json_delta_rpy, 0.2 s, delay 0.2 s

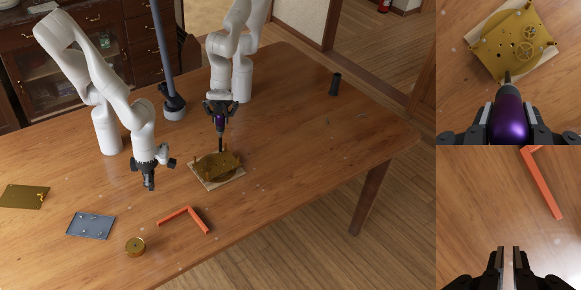R 431 -311 122, 0 0 -100, 87 -50 0, 10. L 348 27 207, 1 -2 -100, -59 -81 1, 33. Camera 1343 -610 1194, -61 39 -69, 53 85 0

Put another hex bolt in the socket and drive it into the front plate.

{"left": {"position": {"x": 0.1, "y": 0.0, "z": -1.5}, "grip": 0.00}}
